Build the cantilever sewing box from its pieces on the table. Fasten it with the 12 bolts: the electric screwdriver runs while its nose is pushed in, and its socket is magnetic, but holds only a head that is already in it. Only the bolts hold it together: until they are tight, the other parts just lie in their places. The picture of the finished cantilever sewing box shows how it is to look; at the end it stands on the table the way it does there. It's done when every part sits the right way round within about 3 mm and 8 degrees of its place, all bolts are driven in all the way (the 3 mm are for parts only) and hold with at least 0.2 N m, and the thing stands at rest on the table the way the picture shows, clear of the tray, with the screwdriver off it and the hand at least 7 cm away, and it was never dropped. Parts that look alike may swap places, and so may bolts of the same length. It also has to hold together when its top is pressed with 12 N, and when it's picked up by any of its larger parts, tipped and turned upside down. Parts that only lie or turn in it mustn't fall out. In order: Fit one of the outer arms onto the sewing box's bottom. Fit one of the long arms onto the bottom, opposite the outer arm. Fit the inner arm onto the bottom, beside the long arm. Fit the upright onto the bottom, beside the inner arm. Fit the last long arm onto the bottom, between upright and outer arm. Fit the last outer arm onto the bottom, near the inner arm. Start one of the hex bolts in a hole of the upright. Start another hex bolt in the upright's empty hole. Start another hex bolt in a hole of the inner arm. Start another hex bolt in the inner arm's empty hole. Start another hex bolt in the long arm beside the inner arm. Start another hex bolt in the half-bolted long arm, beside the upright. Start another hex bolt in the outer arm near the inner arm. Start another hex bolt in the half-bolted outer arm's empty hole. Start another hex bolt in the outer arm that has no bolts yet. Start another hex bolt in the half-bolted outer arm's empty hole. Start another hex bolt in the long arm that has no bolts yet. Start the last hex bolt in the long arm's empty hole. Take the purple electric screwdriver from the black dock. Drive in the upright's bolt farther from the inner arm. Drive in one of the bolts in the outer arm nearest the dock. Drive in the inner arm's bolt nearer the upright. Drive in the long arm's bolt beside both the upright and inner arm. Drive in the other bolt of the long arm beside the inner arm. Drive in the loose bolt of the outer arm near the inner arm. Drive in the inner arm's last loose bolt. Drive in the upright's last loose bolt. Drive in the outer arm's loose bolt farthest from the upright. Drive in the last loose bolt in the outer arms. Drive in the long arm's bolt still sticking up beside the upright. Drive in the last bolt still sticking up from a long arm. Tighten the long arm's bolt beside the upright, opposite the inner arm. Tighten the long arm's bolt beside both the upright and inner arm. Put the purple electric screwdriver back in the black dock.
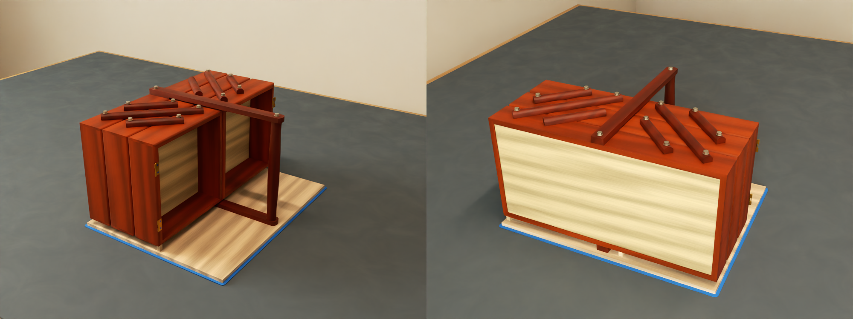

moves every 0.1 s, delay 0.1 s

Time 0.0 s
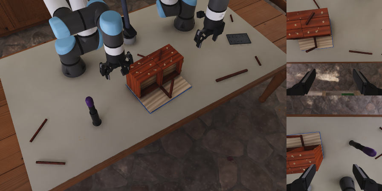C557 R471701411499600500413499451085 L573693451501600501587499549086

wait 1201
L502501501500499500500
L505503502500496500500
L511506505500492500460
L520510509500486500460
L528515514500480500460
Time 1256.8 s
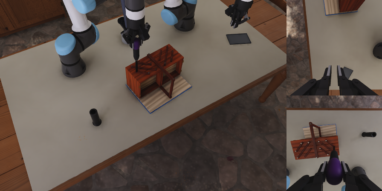C557 R491687444499600500413500450035 L619702495500600501451500587014

hold
hold
hold
hold
hold
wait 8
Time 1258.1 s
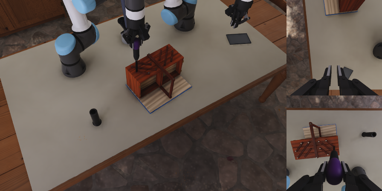C557 R491687444499600500413500450035 L619702495500600501451500587014

hold
hold
hold
hold
hold
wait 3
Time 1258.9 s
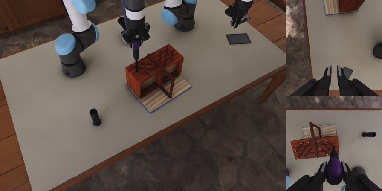C557 R491687444500600500413500450035 L619702495500600501451500587014

hold
hold
hold
hold
hold
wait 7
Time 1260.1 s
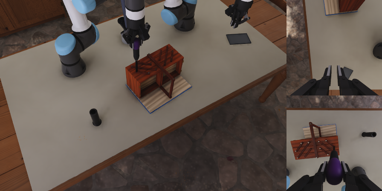C557 R491687444500600500413500450035 L619702495500600501451500587014

hold
hold
hold
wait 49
R500502500
R500500500
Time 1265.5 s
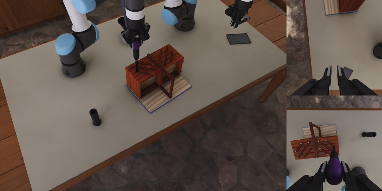C557 R491687444500600500413500450035 L619702495500600501451500587014

R500496501
R500492501
R500488505
R501486512
R504488522
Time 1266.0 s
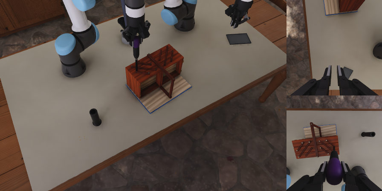C557 R491682446500600500413500451035 L619702495500600501451500587014

R505492530
R505496530
R504499524
R502502515
R501504506
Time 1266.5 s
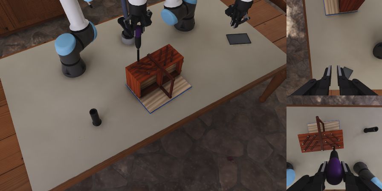C557 R493681459499600499413499450035 L619702495500600501451500587014

R500504501
R500502500
R500500500
R500500500
hold
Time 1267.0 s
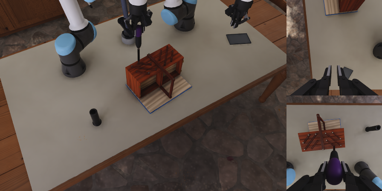C557 R493682460500600500413500451035 L619702495500600501451500587014

hold
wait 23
R500501500
R500503500
R500504500
R500504500
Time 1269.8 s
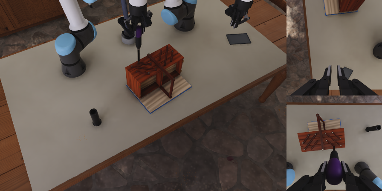C557 R494684460500600500413500450035 L619702495500600501451500587014

R500504500
R500505500
hold
hold
R500503500
